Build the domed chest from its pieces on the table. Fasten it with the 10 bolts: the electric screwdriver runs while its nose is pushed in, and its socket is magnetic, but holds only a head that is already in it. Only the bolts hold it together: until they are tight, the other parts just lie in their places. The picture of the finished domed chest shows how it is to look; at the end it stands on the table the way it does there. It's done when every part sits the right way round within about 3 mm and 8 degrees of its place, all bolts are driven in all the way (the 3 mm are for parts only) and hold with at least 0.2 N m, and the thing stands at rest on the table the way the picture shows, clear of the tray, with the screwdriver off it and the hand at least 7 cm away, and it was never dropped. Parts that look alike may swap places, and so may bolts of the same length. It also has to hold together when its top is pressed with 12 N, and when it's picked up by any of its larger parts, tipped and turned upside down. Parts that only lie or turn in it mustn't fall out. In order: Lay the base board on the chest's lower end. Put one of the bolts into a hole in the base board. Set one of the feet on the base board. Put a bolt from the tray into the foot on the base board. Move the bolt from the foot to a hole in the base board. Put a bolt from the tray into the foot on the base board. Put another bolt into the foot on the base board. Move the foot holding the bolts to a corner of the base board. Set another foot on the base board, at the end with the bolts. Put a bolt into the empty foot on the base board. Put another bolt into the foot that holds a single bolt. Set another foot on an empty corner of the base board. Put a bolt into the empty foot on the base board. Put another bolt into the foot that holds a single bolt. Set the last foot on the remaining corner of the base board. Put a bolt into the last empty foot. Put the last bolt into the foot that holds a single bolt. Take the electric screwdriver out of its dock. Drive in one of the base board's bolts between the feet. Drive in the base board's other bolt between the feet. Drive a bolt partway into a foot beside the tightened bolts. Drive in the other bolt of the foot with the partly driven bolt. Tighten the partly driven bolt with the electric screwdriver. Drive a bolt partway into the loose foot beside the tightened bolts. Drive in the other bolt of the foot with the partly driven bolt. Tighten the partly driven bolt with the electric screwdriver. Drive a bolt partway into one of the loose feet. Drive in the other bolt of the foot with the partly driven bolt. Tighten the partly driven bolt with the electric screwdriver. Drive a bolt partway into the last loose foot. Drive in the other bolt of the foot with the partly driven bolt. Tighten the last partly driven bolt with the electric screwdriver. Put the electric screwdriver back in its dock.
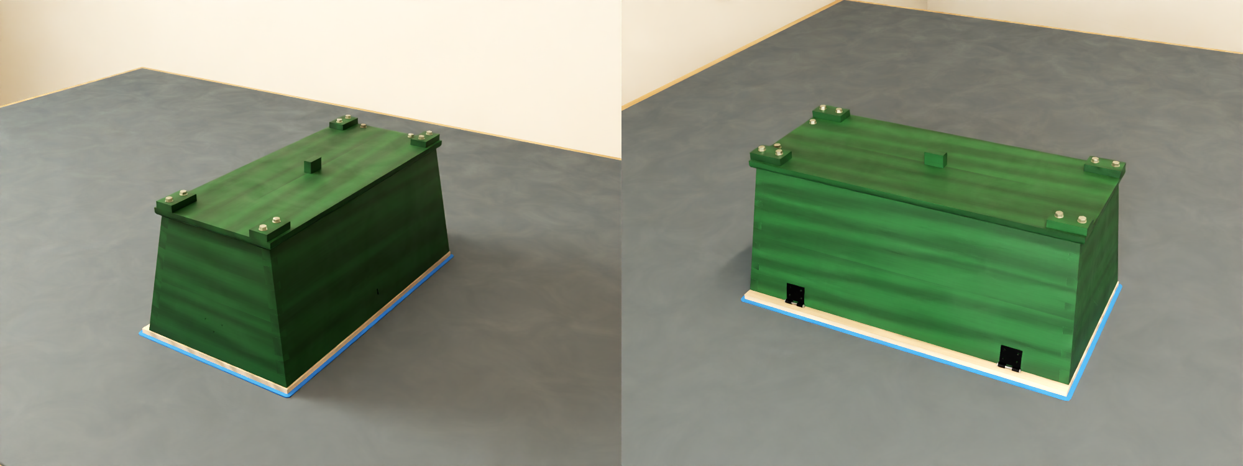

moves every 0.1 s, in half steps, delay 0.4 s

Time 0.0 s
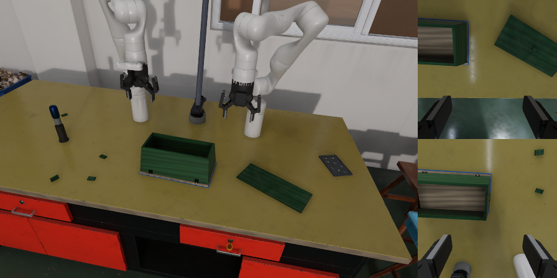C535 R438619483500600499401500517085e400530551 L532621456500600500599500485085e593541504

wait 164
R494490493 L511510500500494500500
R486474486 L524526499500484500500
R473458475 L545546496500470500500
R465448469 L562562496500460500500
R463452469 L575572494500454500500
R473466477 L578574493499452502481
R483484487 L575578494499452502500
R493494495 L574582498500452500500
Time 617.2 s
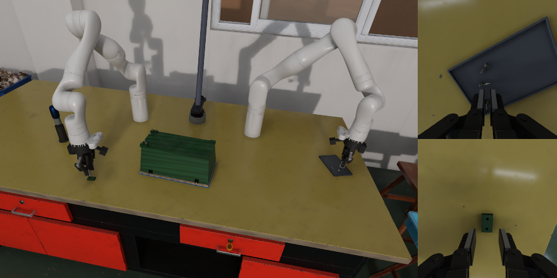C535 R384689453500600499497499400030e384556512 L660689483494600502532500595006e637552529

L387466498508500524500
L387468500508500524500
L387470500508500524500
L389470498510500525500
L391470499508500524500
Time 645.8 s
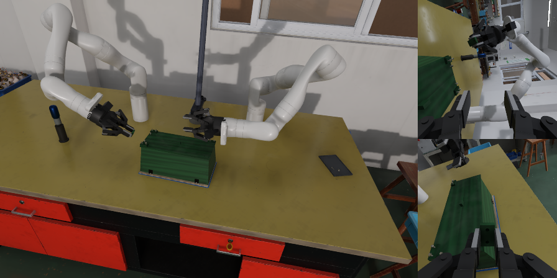C535 R433641466591537485473529408017e343561536 L480633467402505520496400503044e606570476

R549480501502502479500 L449490500528498500500
R543490499502500490500 L454496504513498501500
R535496498 L466500504
R518500498 L481498504
L496500500
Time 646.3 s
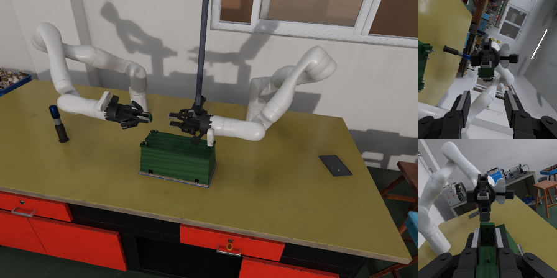C535 R448629469598502482483539410017e333577532 L468630465401500516494408462044e598571473

hold
R500500500
hold
hold
hold
hold
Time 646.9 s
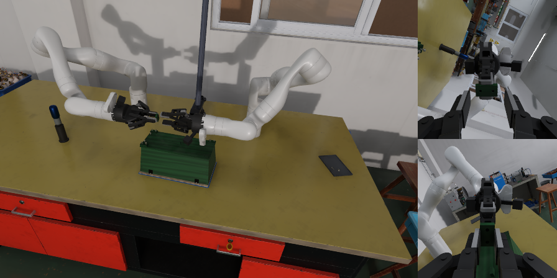C535 R453629468598500482484540410017e333580528 L462629466401499515494409459044e593572470

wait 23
L495500502
L487500506
L480500507
L483502504
L487502501
L491500501
L494500500
hold
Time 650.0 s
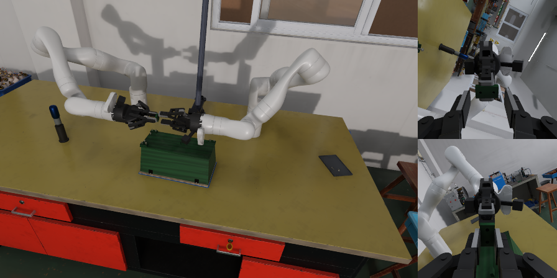C535 R453629468598500482484540410017e334580528 L459629467401499516494409459044e591572470

L500500500
L500500500502500501460
L500500500502500501460
L500500500500500500460
L500500500500500500465
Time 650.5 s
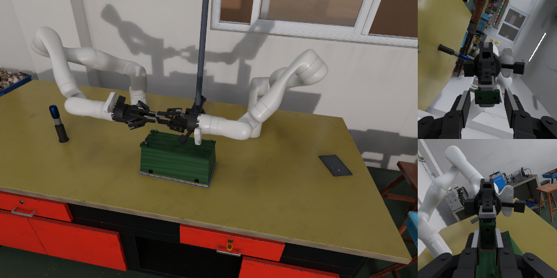C535 R453629468598500482484540410017e334580528 L457630467401499515494409459044e590573469

L500500500
hold
hold
hold
hold
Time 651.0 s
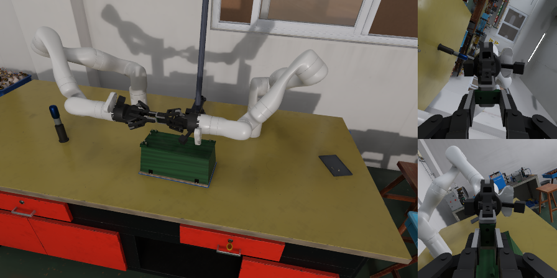C535 R453629468598500482484540410017e333580528 L457630467401499515495409458031e590573469

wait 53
R500500500500500500514
R500500500500500500513
hold
hold
R493500502 L507500498
R473500505497500501500e487500518 L526500495
R450500509491502507524 L545506489496500494500
R434498516476502517500 L561514487489502485500
R429496522461500528500 L570524486479506471500
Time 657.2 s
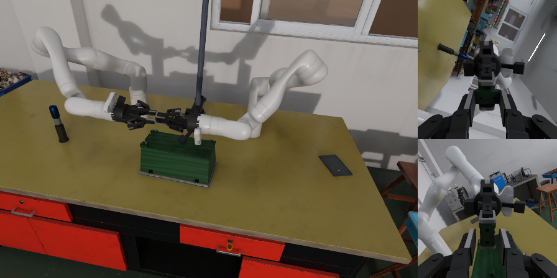C535 R453629468598500482484540410030e334580528 L457630467401499515495409458031e590573469

R426498525449500538500 L575538484470510454500
R425498527440496546500 L574544481466514442500
R423500528438492549500e520430589 L569542481468514438500
R419500527442488551500 L561538485470512437500
R420502529446482552500 L556536489472512438500
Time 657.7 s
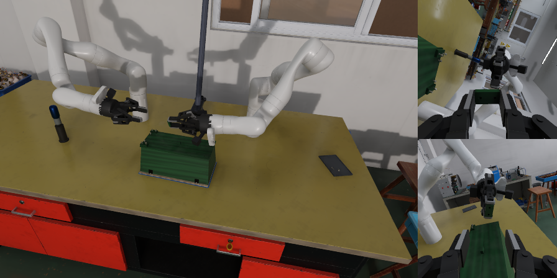C535 R437628473597513479478512403053e331569544 L473635463403520517476407471031e594560481

R421502532447478555500 L549534491474512439500
R419504533449474555500 L545530489476512439500
R418506535453468555500e544454558 L540526490479512443500
R420508536460464555500 L536526490480512445500
R418510535463460557500 L533526491482512446500
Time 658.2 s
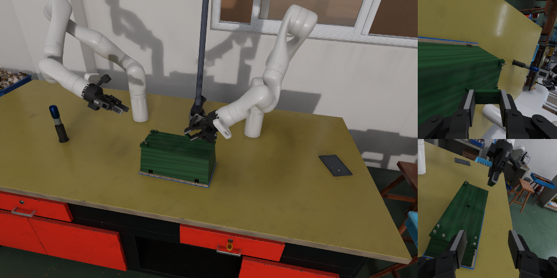C535 R418629480588540476494460409054e337555562 L489644460426565516434425495031e581542498

R415510538468456556500 L531526492482512446500
R412510539474452556500e537474527 L531526492484510447500
R413510542479448556500 L527528491485510449500
R414510540484444554500 L523532491488510459500
R412510539489440551500 L510534495493506474500
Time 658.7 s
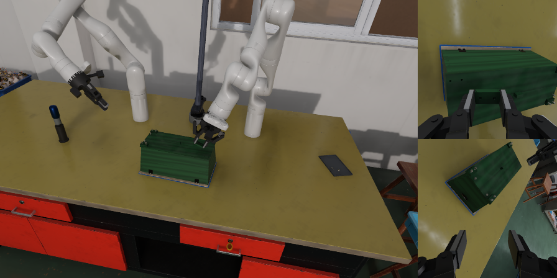C535 R397631489567571478545437436054e349542577 L499652458466593508407465513031e563536509

R412512539496438550500 L503530499496502488500
R414514536500436549500 L498516499
R416516534504434546500e505498487
R414516534510434542500
R414516534515434540500
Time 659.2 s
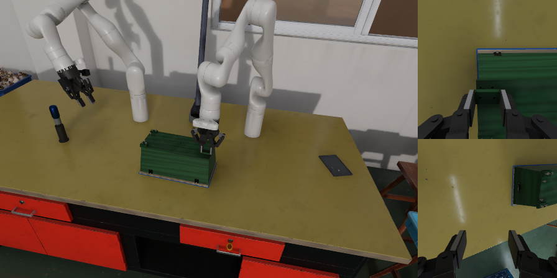C535 R374634500536593490591463480054e357537582 L505660456498600501402498521031e548538509

R415516532520432538500
R415516532523432535500
R418518531528432532500e481512471
R424518531530436527500
R434520526530444522500
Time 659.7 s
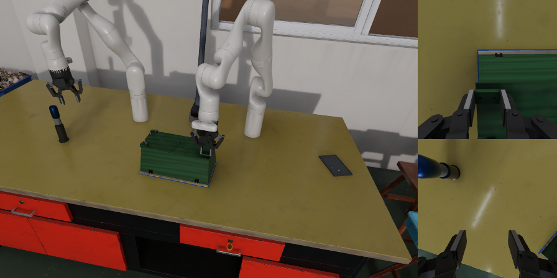C535 R351638509500600507593498535054e358537580 L505661456499600500402499521031e546538509

R446524522525456518500
R468530516515474510500
R484526509507490505500
R495516502
hold
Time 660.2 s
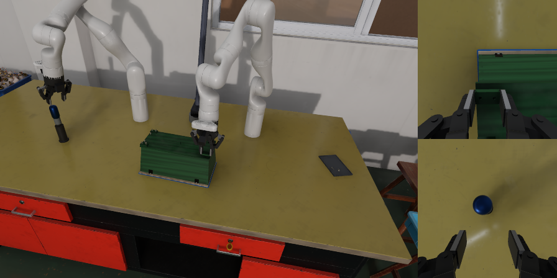C535 R331642517469593522561502580054e354540574 L505661456499600500402499522031e546538509

hold
hold
hold
hold
hold
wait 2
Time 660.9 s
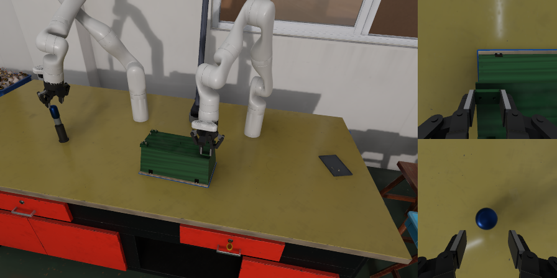C535 R327646518464590523554500584054e352541571 L505661456499600500402499522031e546538509

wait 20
L500502500
L502506501503500499500
L501512503
L502512501
L499510502
L502508501
L501508503
L500506500
L500506500
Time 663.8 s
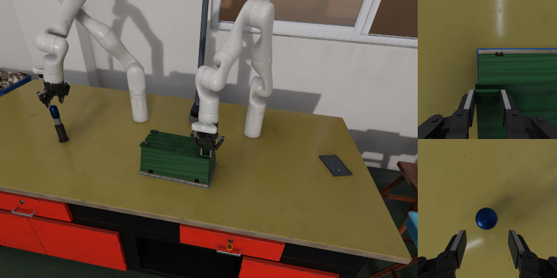C535 R327646518464590523554500584054e352541571 L505663456499600501402499522031e546539508

hold
hold
hold
hold
hold
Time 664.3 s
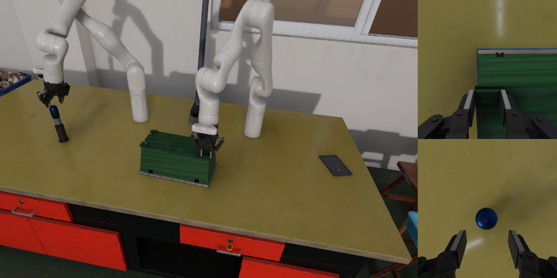C535 R327646518464590523554500584054e352541571 L505664456499600501402499521031e545539507

hold
hold
hold
hold
hold
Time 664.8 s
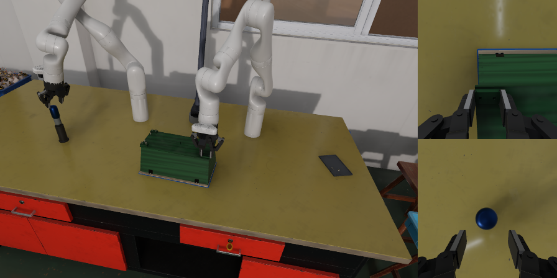C535 R327646518464590523554500584054e352541571 L505664456499600501402499521031e545539507

hold
hold
hold
hold
hold
